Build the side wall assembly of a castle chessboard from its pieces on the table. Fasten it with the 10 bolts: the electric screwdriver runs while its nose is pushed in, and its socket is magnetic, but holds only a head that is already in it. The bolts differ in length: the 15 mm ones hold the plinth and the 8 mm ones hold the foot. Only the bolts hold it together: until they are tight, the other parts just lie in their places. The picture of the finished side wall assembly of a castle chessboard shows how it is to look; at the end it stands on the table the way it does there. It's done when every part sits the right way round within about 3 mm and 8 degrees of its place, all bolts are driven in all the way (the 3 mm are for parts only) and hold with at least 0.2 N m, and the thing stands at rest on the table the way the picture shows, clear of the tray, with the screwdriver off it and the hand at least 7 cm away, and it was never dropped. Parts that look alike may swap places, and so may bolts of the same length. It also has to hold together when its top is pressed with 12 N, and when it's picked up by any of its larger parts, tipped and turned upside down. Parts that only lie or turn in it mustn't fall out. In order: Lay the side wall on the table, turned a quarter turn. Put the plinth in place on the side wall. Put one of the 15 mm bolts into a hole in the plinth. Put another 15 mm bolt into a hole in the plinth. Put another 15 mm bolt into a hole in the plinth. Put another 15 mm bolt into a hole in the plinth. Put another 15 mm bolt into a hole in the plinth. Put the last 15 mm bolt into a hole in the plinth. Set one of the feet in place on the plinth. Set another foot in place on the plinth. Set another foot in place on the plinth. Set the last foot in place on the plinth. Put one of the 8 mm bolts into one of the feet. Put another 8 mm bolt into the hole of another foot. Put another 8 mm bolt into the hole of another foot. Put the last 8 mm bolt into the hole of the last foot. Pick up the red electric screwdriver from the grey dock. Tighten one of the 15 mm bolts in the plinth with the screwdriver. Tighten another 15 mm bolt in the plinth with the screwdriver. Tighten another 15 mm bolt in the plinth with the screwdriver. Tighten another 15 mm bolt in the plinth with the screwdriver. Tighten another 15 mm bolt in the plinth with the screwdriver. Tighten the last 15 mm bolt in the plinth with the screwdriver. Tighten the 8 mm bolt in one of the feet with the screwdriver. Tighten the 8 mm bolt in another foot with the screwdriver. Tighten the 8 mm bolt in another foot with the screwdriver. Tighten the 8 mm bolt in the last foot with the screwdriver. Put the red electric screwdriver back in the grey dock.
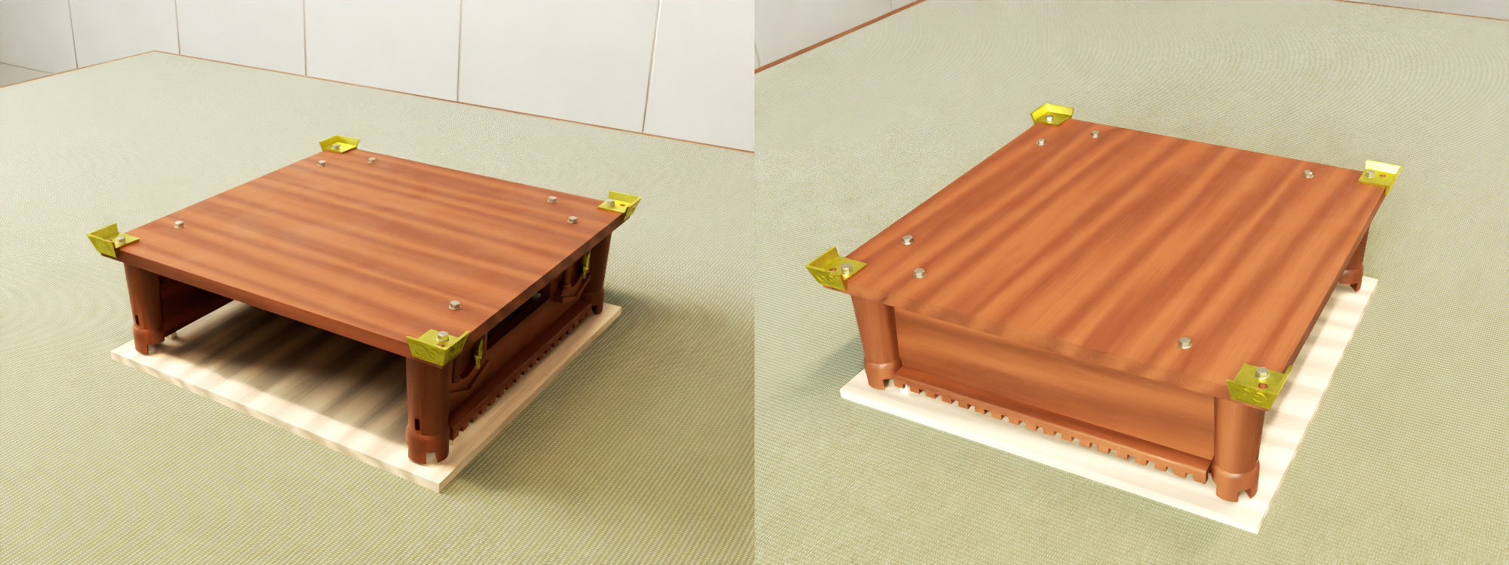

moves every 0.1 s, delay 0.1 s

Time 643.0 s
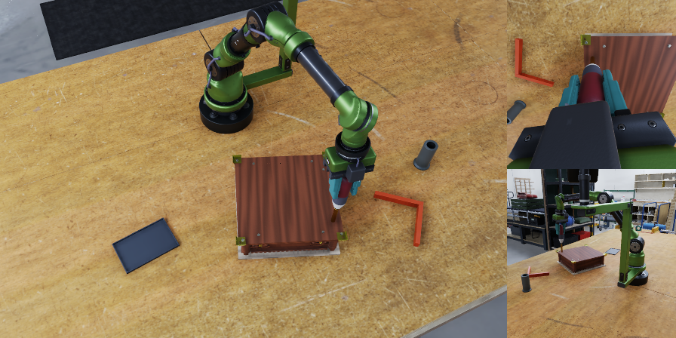C554 R550714391502599489403500476033e506654463

hold
R499504501
hold
hold
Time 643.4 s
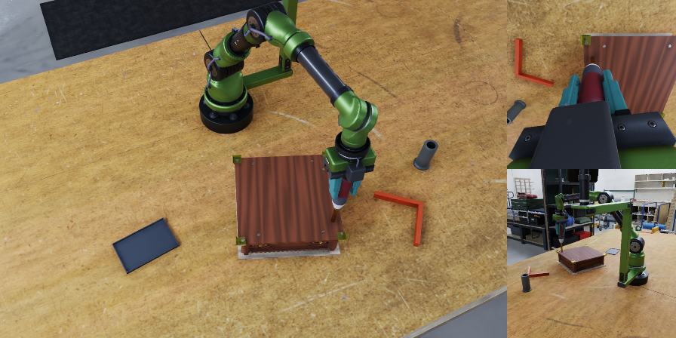C554 R550714391503599489403500476033e506654463

R500503500
R500504500
hold
hold
